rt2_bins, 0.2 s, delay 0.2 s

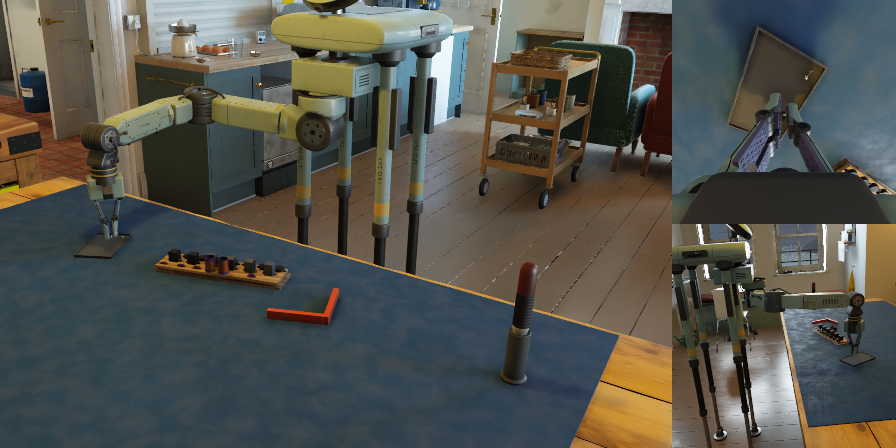R 690 -340 45, 0 0 -100, -81 58 0, 6. Base. Camera 1727 980 707, -79 -49 -37, -53 85 2

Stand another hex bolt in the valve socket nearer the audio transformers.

0 128 158 139 128 127 140 243 128 128 128
